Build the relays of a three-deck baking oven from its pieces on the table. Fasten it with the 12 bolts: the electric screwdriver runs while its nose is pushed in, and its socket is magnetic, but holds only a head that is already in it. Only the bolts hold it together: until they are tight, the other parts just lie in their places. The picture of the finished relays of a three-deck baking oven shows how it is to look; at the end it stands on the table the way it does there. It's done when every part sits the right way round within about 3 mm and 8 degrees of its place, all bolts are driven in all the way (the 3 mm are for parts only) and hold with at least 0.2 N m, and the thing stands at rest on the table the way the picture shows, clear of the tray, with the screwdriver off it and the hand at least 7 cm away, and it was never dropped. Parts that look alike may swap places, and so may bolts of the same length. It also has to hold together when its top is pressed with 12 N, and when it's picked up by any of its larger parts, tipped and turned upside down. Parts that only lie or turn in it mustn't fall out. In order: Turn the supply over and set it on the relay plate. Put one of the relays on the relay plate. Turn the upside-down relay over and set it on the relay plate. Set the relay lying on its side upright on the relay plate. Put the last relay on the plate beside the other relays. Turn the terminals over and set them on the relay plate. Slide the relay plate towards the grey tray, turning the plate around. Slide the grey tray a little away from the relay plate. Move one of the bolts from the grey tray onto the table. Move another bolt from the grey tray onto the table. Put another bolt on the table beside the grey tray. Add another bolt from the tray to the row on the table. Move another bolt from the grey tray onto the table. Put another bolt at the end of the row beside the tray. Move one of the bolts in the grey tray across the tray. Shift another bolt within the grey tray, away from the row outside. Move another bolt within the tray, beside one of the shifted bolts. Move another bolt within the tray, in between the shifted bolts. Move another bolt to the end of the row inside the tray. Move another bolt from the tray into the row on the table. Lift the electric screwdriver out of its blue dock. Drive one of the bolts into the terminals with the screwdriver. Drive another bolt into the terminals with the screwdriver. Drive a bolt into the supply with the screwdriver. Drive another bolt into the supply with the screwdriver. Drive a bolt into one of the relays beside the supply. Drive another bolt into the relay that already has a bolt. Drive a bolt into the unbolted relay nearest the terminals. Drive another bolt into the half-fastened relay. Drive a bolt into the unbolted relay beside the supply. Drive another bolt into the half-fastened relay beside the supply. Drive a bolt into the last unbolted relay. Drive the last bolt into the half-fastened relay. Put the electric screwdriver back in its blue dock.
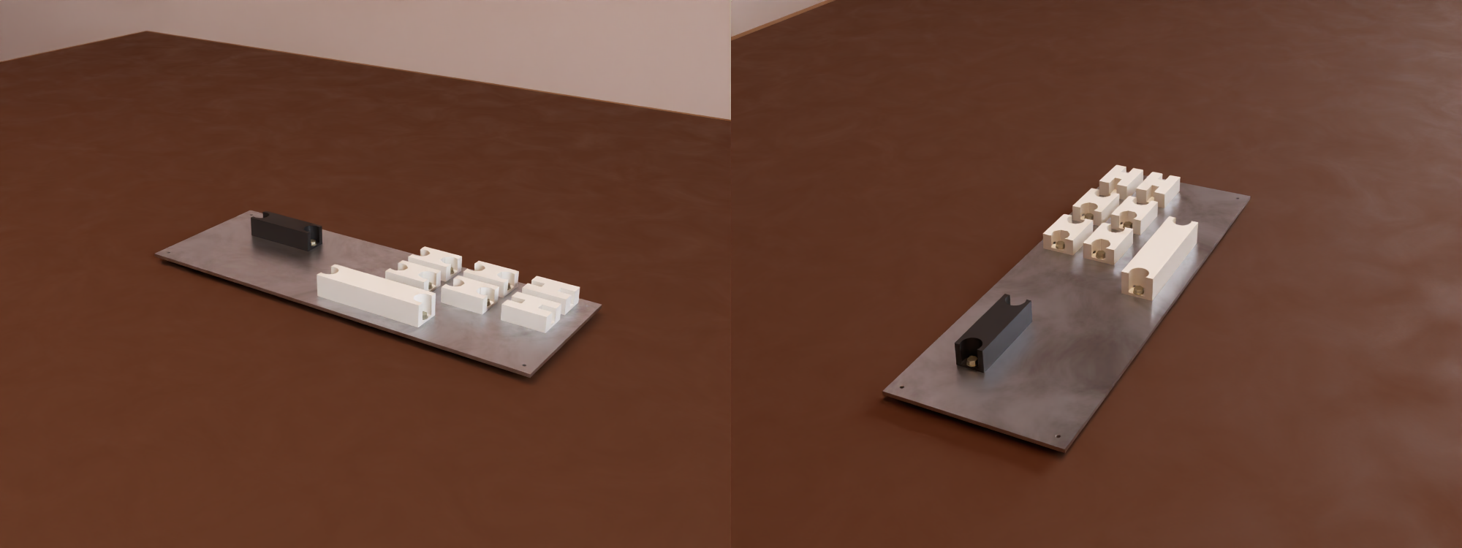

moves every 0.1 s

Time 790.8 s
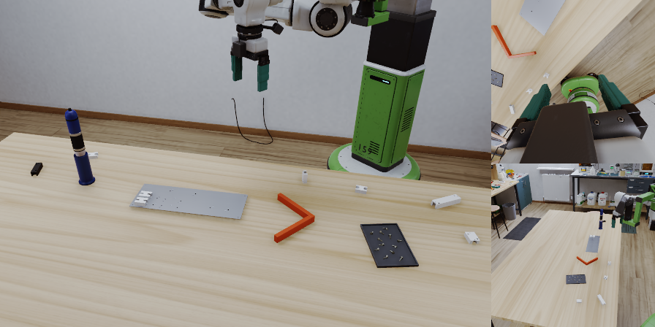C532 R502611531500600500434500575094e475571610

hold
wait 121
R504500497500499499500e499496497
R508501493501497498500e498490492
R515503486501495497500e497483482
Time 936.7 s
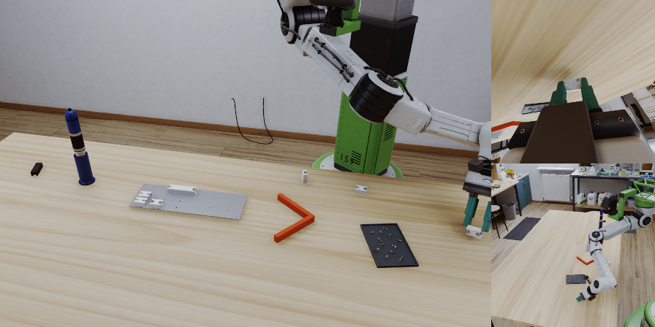C532 R640673451469580449571484432031e577599481

R501503500498496519500
R500504500499497514500
R499506501499498509500
R499506501
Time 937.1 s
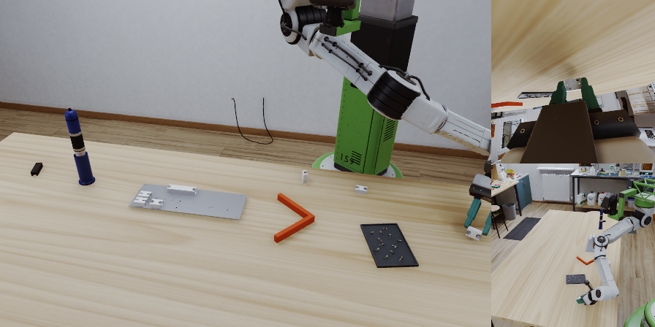C532 R641675451455571446576500436031e588600487

R500507501500500501500
R500506501
R500504500
hold
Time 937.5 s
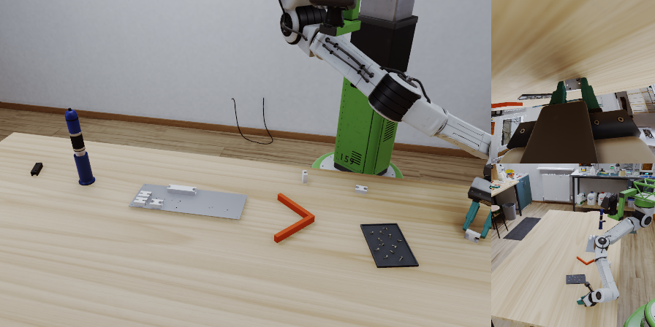C532 R641677451454571446576501435031e589602488

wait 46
R500501500500500500515
R500501500500500500514
hold
hold
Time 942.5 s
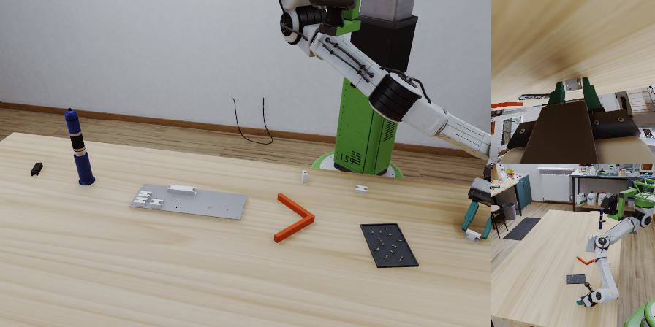C532 R641678451454571446576501435041e589602488

hold
R500499500
R500498500
R500496500
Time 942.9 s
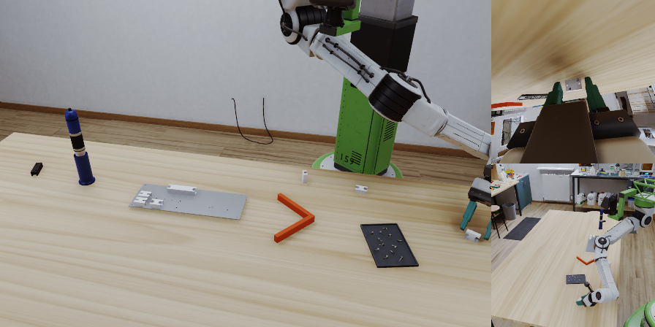C532 R641677451454571446576500436045e589602488

R500494500
R500490500e498491497
R499488500502500498500
R499488500505500496500
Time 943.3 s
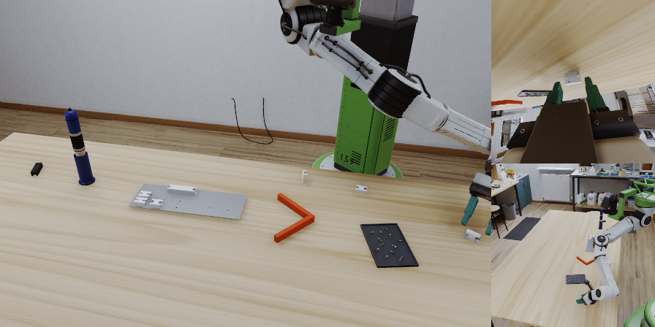C532 R640673451456573447577500436045e588599486

R499491500508500494500
R500493500511500491500
R500496500513500489500
R500497499514500488500
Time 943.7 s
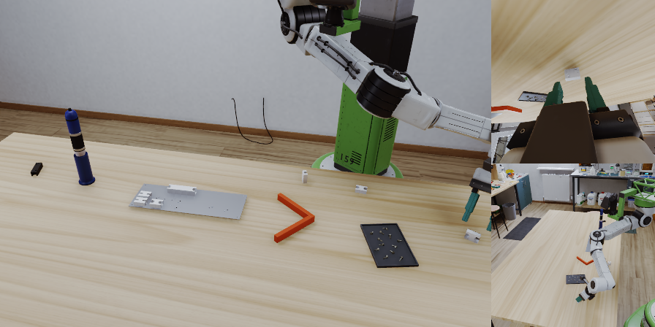C532 R640671451466585460577500436045e579596481

R499498499515500488500e474496488
R499498499515500487500
R499498499515500487500
R498498499516500487500
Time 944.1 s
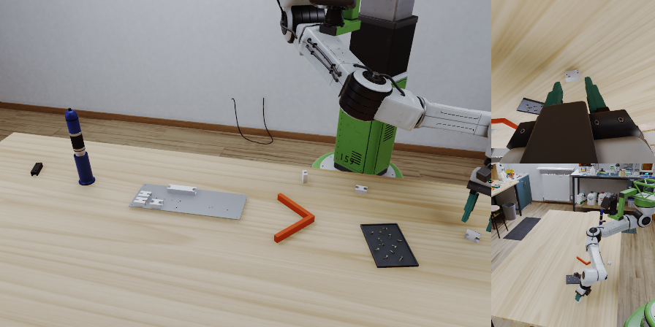C532 R640670451484597480577500436045e568596476

R499498499516500487500
R499499499515500487500
R499499499515500488500
R499499499516500488500e482507499
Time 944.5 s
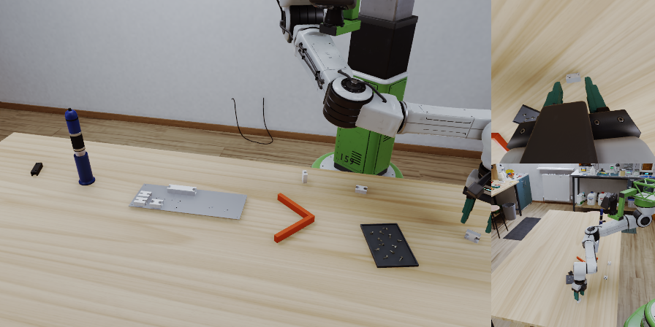C532 R639669450502600502577500436045e558600475

R499498499516500487500
R499499499515500487500
R499499499515500487500
R499499499515500487500
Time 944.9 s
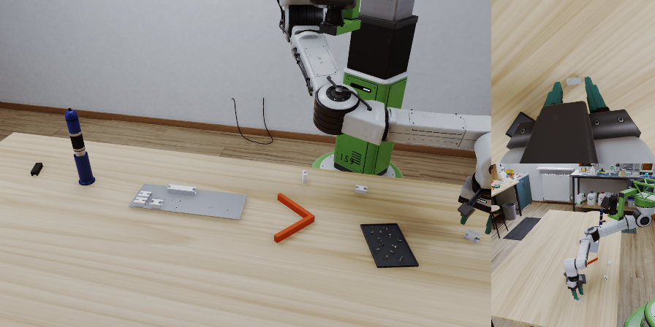C532 R639669450521595524577500436045e552604475

R499499498515500487500
R499500498515500488500
R498500499515500488500
R498501499515500488500e503508503
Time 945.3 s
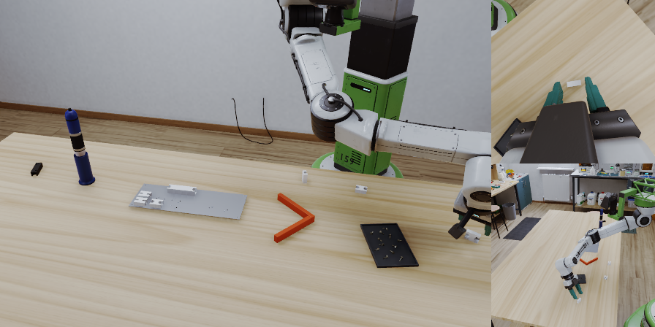C532 R639669449537582544577500436045e551609477

R499502499513500489500
R500502499509500492500
R499503500506500495500
R500504500
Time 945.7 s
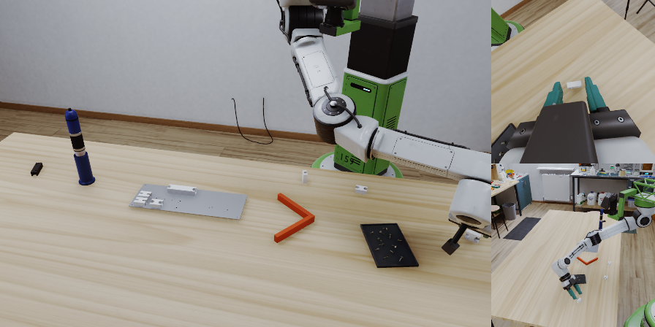C532 R638670449545571554577499436045e553612478

R500503500501500499500
hold
hold
hold
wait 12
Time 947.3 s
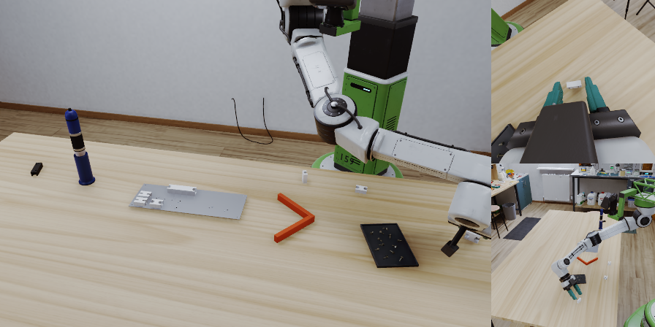C532 R638671449546571554577499436045e554612478

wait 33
R500501500
R500503500
R500507500
R499510499
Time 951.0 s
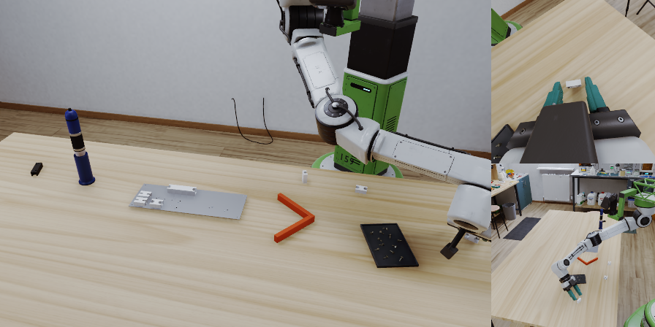C532 R638673448546571554577499436045e554613479

R500511500
R500510500
R500509500
R500506500
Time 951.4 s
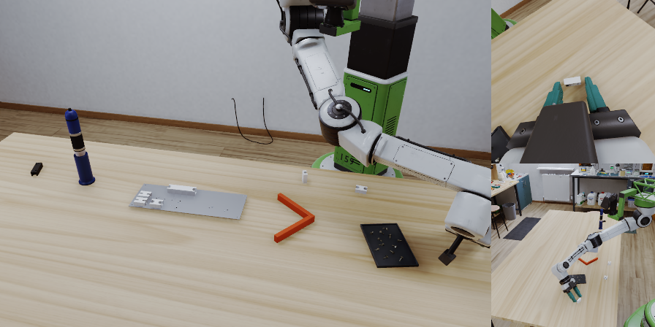C532 R638677448546571554577499436045e557614480

R500503500
hold
hold
R500500500501500501476
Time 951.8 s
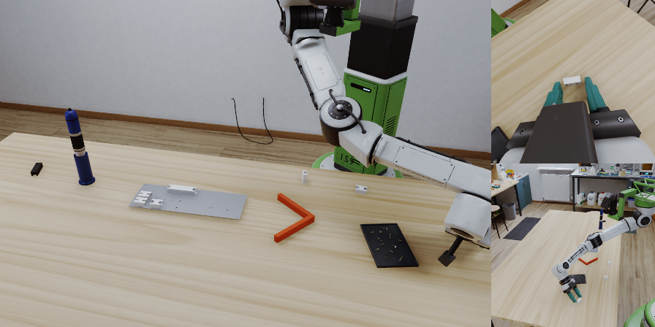C532 R638678448546571554577499436045e557614480

hold
R500499501500500500500
hold
R500500500
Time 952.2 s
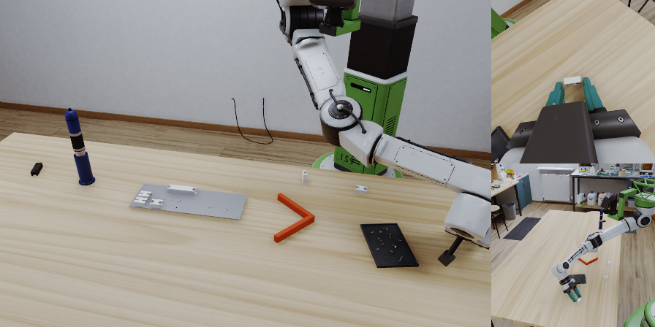C532 R638678448545571554577500436034e557614480

hold
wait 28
R500499500
R500498500
R499495500
